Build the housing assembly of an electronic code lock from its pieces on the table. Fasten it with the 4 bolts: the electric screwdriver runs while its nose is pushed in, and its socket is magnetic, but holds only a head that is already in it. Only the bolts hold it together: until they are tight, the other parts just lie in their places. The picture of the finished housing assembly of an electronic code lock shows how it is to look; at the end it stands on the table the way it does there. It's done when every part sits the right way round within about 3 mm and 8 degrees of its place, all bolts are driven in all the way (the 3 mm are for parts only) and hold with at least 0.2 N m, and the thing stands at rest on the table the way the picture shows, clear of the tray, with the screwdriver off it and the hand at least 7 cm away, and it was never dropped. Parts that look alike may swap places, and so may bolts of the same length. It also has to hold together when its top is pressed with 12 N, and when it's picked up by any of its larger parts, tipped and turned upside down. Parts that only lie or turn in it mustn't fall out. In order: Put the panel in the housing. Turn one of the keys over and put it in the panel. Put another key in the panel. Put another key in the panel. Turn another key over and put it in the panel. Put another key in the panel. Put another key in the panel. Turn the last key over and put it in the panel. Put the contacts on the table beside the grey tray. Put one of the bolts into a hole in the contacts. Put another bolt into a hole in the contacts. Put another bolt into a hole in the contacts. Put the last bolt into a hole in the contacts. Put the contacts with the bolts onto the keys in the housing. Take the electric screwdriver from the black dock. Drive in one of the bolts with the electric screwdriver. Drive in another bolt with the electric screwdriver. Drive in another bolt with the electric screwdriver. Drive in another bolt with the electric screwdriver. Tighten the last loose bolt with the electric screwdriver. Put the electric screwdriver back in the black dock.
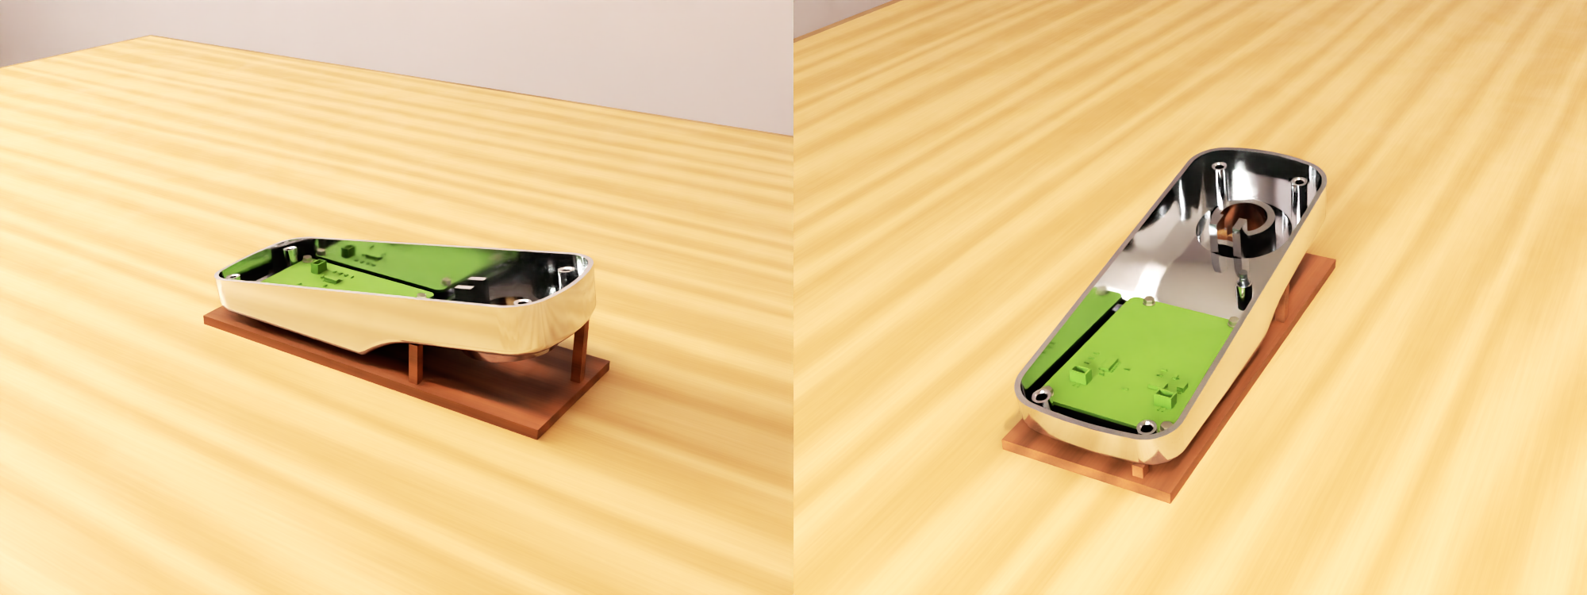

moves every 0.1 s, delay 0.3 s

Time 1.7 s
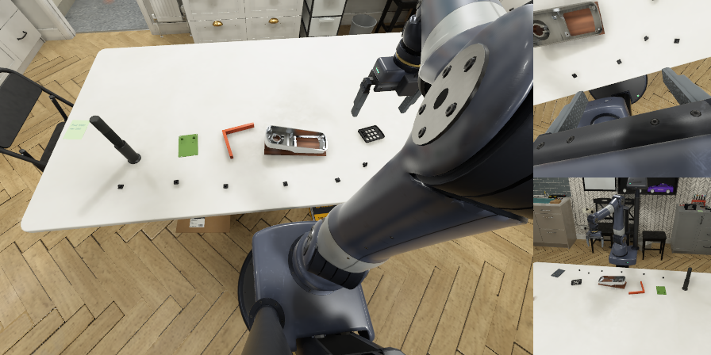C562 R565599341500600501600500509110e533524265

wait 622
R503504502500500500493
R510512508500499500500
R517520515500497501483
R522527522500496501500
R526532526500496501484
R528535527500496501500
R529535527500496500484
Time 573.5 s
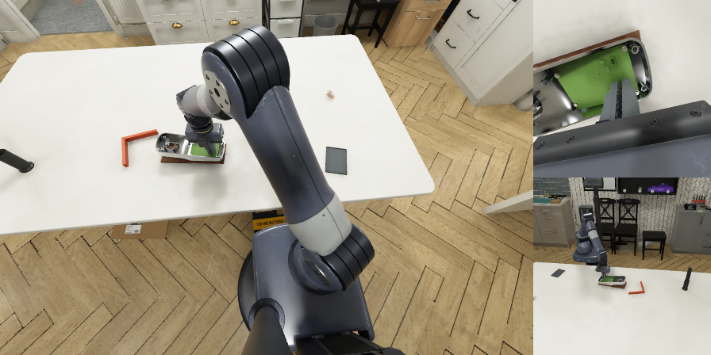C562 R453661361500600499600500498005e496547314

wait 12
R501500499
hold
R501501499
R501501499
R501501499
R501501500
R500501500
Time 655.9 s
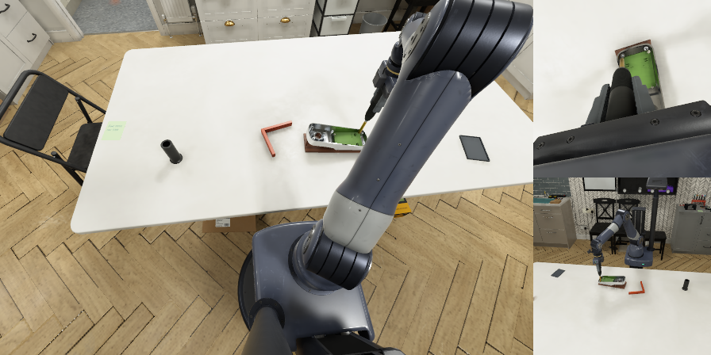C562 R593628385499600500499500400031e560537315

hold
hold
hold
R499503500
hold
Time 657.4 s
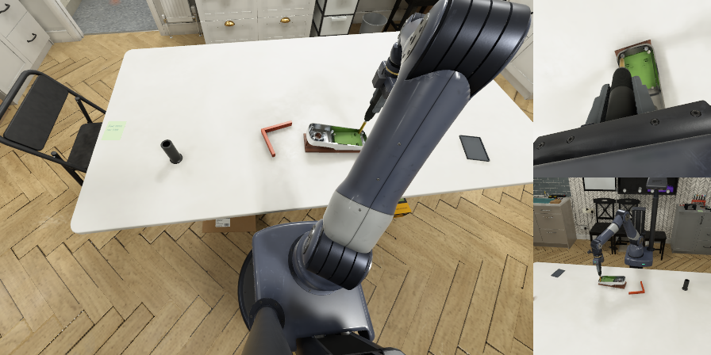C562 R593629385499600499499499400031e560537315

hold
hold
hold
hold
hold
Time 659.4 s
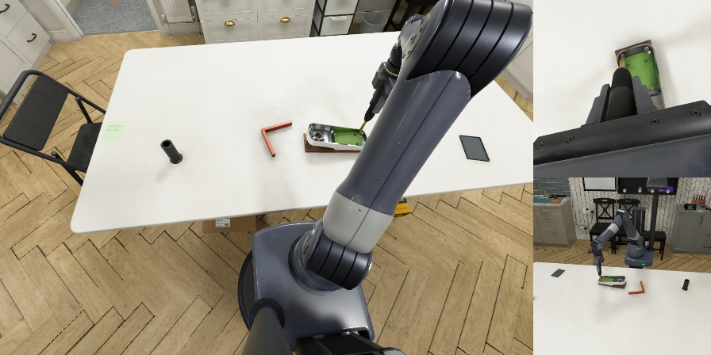C562 R593629385499600500500500400031e560537315

hold
hold
hold
hold
hold
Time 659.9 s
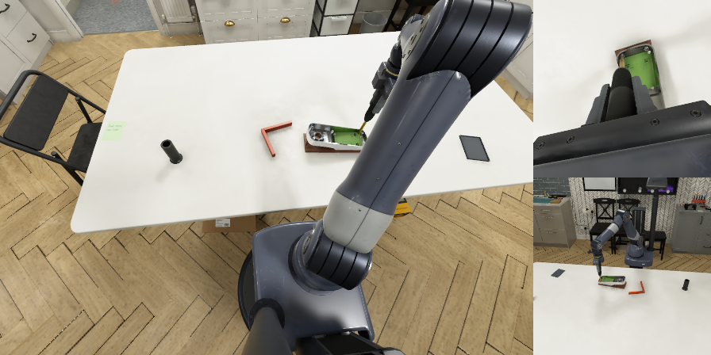C562 R593629385499600500499500400031e560537315

hold
hold
hold
hold
hold
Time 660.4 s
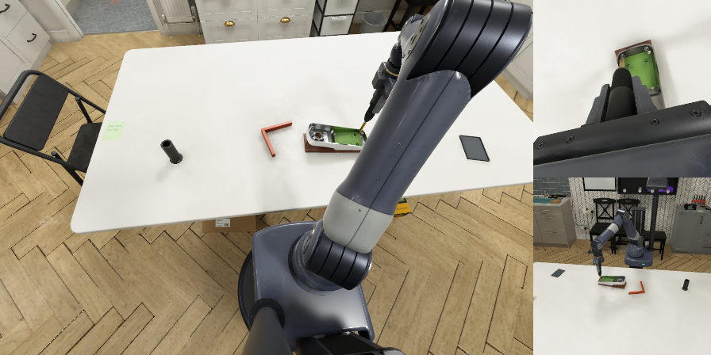C562 R593629385499600500499500400031e560537315

hold
R500502499
R500498499
R500495499
R500492499
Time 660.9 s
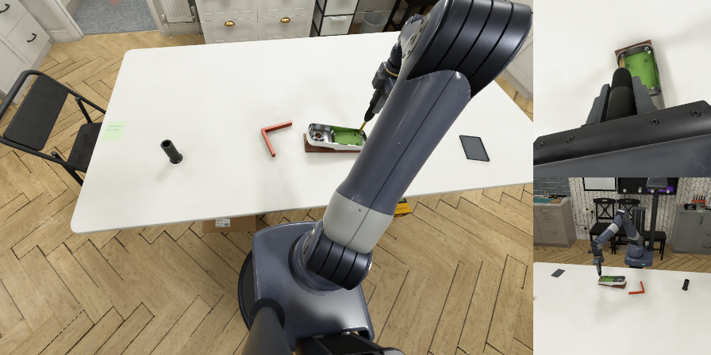C562 R593629385499600500499500400031e560537315

R500486497
R501482490
R502482482
R502487472
R501492467
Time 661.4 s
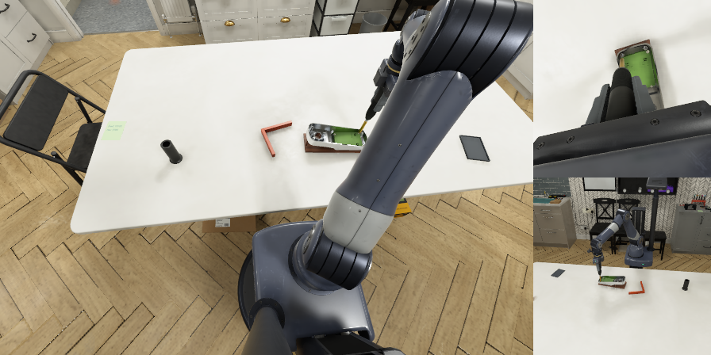C562 R593626384499600500499500400031e560536314

R501494471
R501495480
R500497491
hold
hold
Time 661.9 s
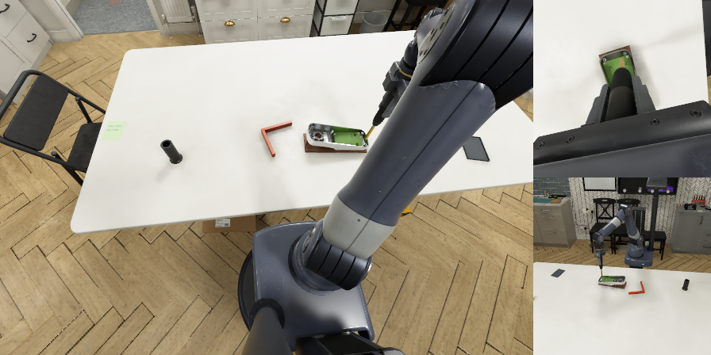C562 R594620371499600500499500400031e557529302

R500499499
hold
hold
hold
hold
hold
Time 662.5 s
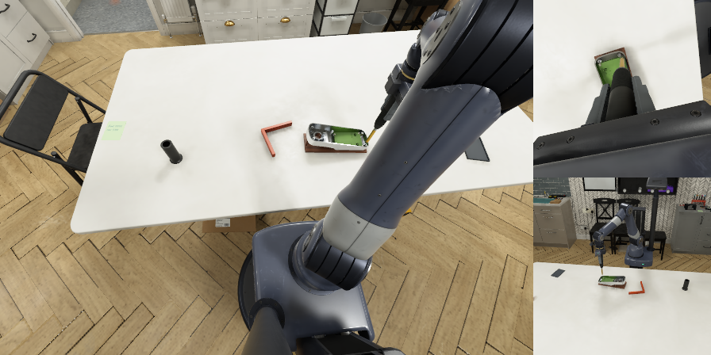C562 R594620368499600500499500400031e557529301

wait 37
R499502500
R498509500
R497515500
R498514500
R499509499
R500505498
R500501499
hold
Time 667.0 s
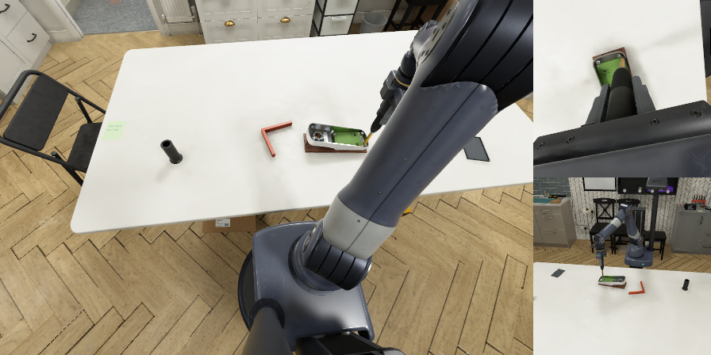C562 R593625369499600500499500400031e557530303

R500500500
hold
hold
R500501499
hold
hold
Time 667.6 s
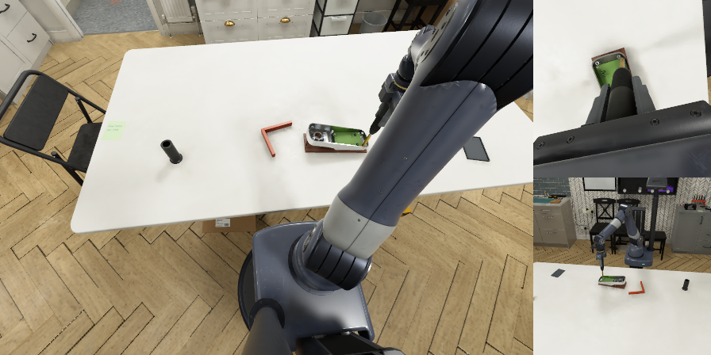C562 R593627369499600500499500400031e558530303

R499501499
hold
hold
hold
hold
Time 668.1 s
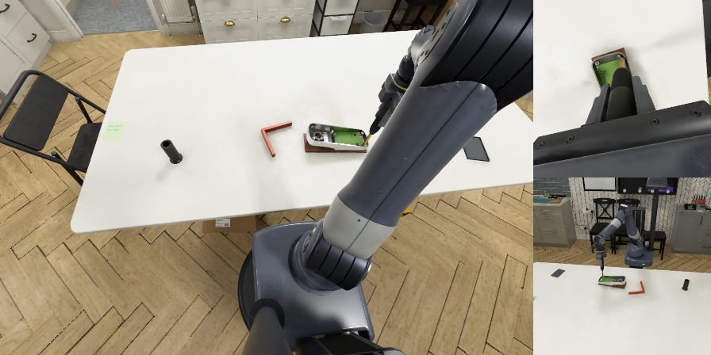C562 R593627368500600500499500400031e558530303

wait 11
R500502499
hold
R500503499
R500504499
R500504499
hold
R500503500
R500504500
hold
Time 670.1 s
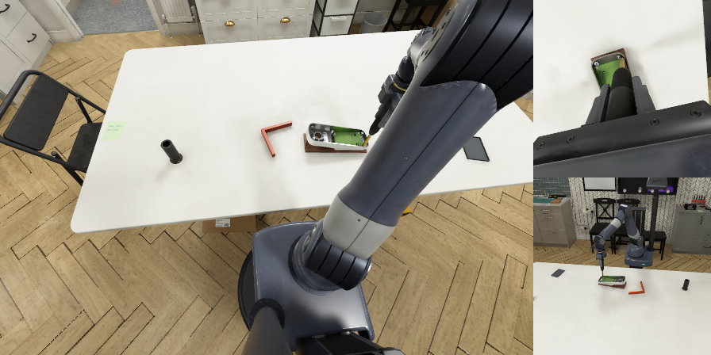C562 R593628368499600500499500400031e558530303

hold
R500503500
hold
hold
R500502499
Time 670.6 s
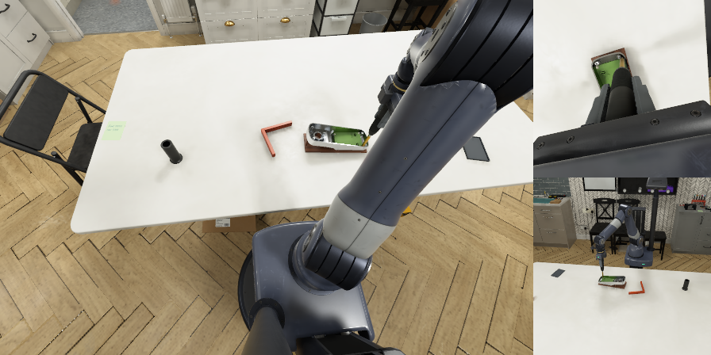C562 R593628368499600500499500400031e558530303

hold
hold
R500503499
hold
hold
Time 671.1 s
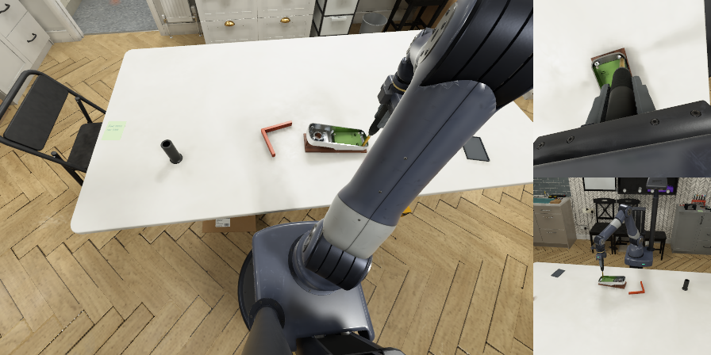C562 R593628369499600500499500400031e558530304

hold
hold
hold
R500503499
R500503500
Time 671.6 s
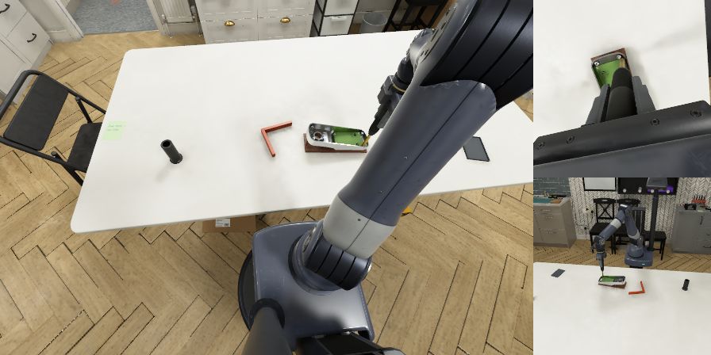C562 R593629368499600500499500400031e558530304

hold
hold
hold
hold
R501503500
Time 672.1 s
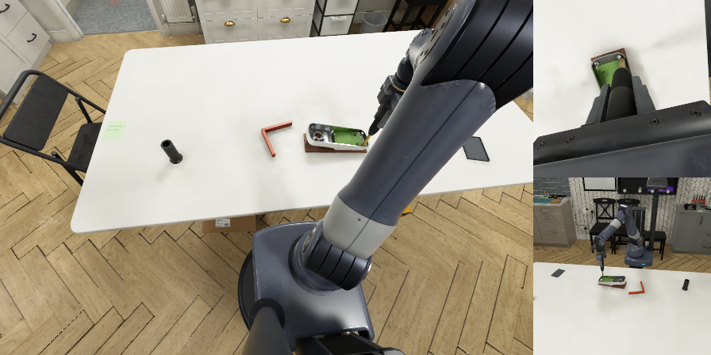C562 R593629369499600500499500400031e558530304

hold
R500502500
hold
R499503499
hold
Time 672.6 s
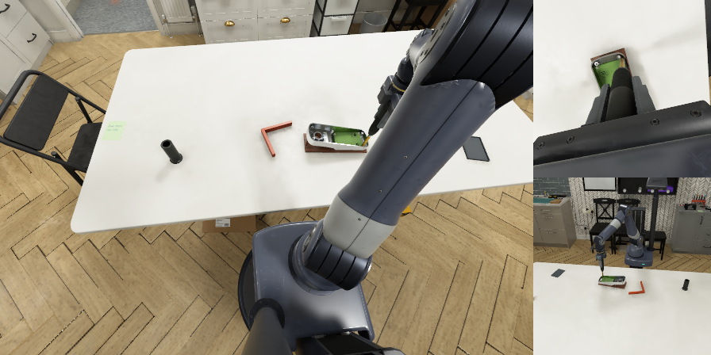C562 R593629369499600499499499400031e558530304

hold
hold
hold
R501503500
hold
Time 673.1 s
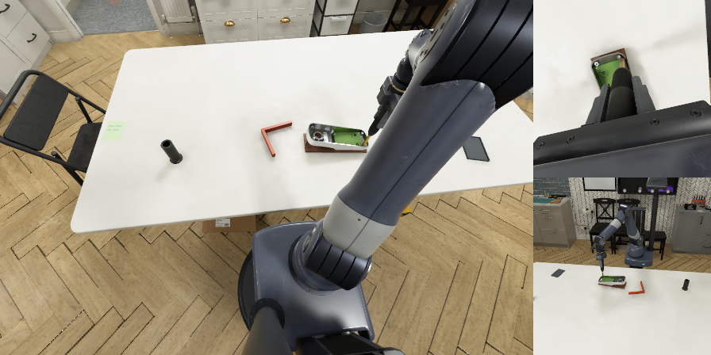C562 R593629369500600500499500400031e558530304

R500503500
hold
hold
hold
hold
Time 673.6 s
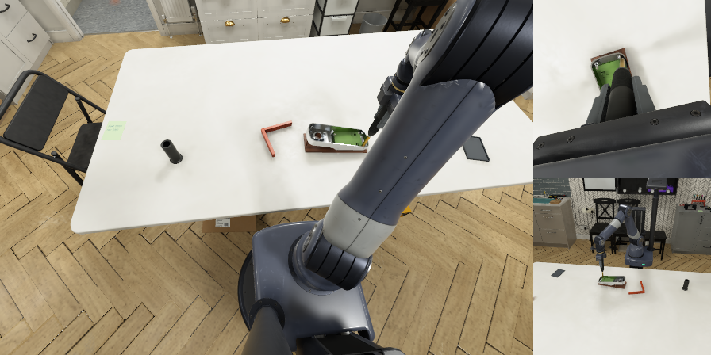C562 R593629369499600499499499400031e558530304

hold
hold
hold
hold
hold
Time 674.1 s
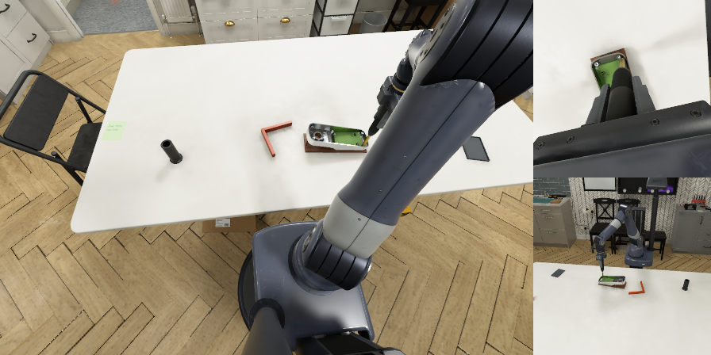C562 R593629369499600499499499400031e558530304

hold
hold
hold
hold
hold
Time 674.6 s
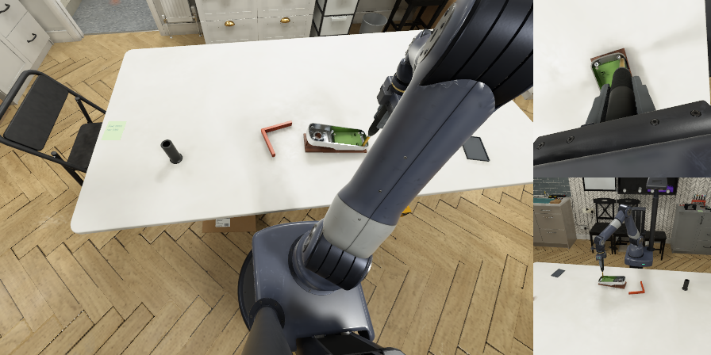C562 R593629369499600499499499400031e558530304

hold
hold
hold
hold
hold
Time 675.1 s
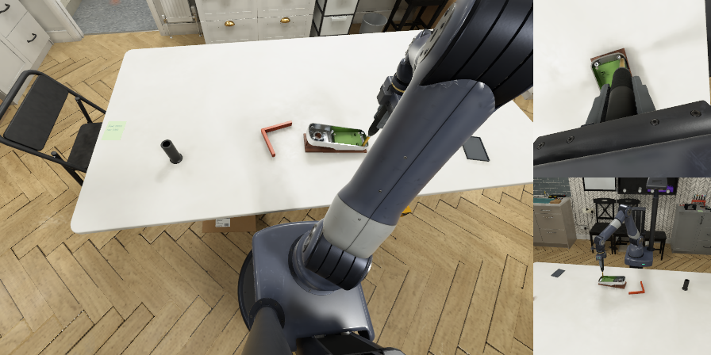C562 R593629369499600499499499400031e558530304

R500501500
R500497500
R500493499
R501488499
R496481499
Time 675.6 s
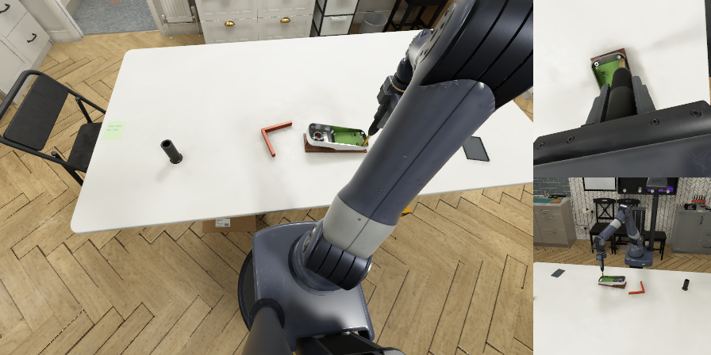C562 R593629369499600499499499400031e558530304

R482482500
R468487501
R460489501
R461492501
R467495502
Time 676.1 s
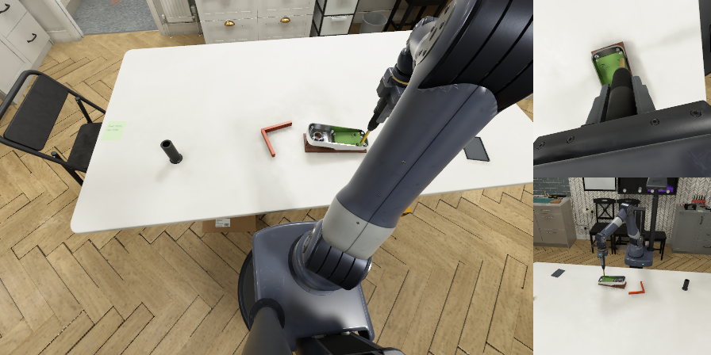C562 R588622369500600500499500400031e555528301

R477496502
R489498501
hold
hold
hold
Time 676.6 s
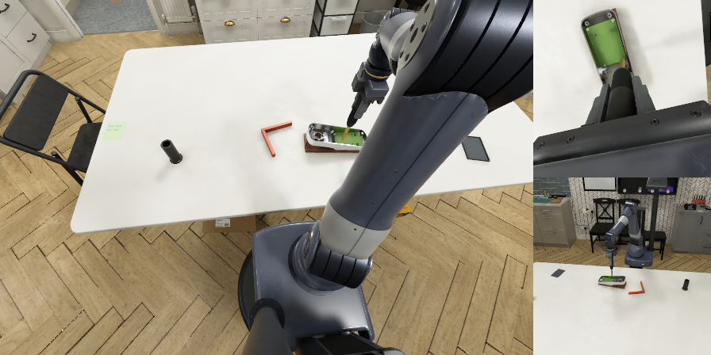C562 R571619370500600500499500400031e548526297

hold
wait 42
R499503500
R496511500
R495516500
R497514501
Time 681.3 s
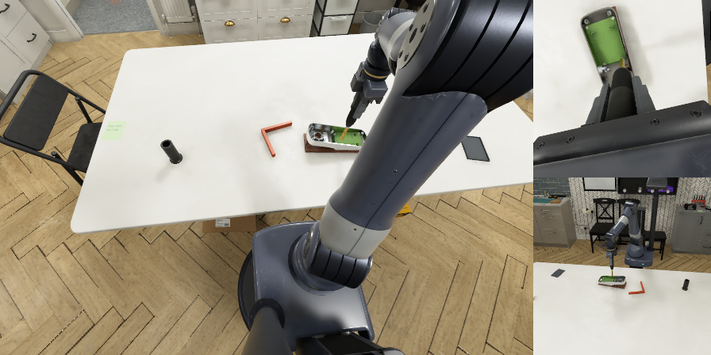C562 R571620370499600500499500400031e548526297

R499510501
R500504500
hold
R500499499
R500500499
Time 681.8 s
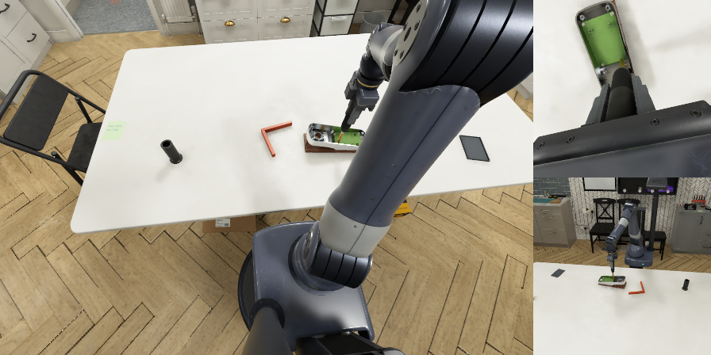C562 R569627370499600500499500400031e548527300

hold
hold
R500500499
R500501499
hold
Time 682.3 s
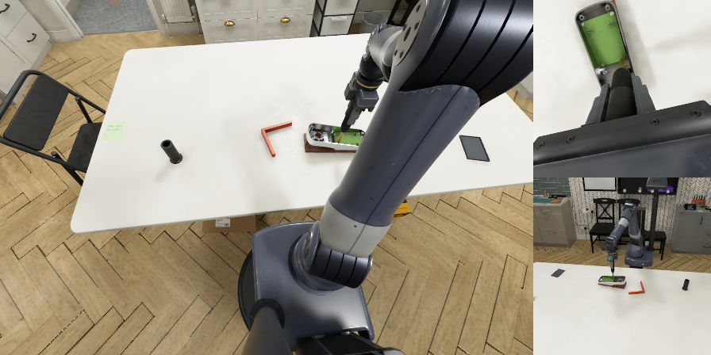C562 R569627370499600500499500400031e548527301

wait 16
R500502499
hold
R500503499
R500504499
R500505499
hold
hold
R500503499
R500503499
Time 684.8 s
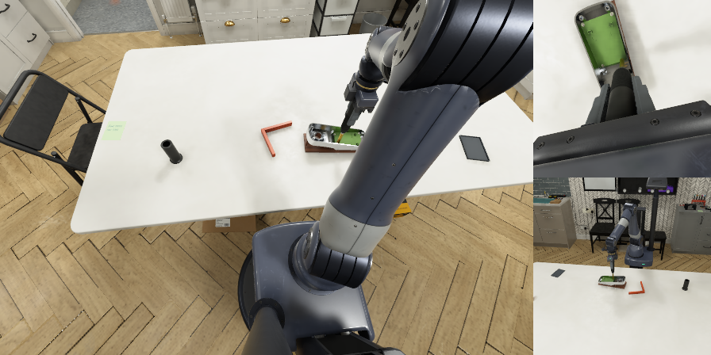C562 R569628370500600500499500400031e548527301

hold
hold
hold
hold
hold
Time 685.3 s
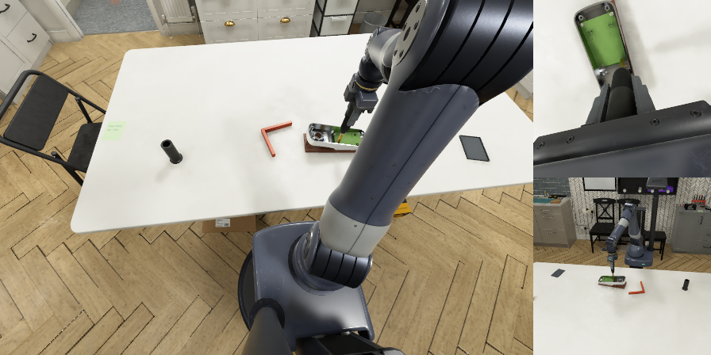C562 R569628370499600500499500400031e548527301

hold
hold
hold
hold
R500503499
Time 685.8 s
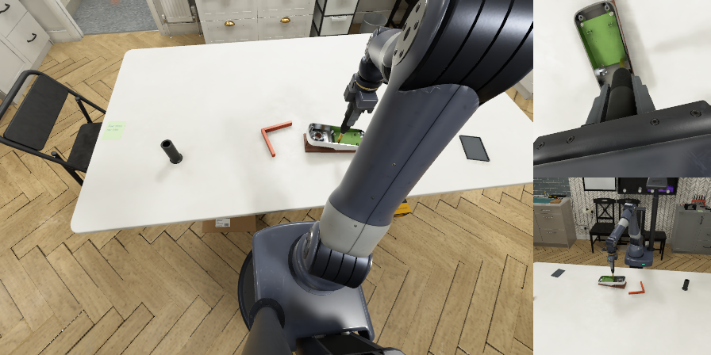C562 R569628370499600500499500400031e548527301

hold
R500503500
hold
hold
hold
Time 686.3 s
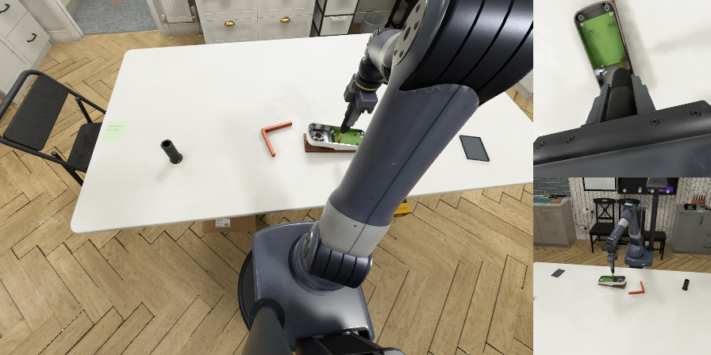C562 R569629370499600500499500400031e548527301

hold
hold
R500503499
hold
R500503500
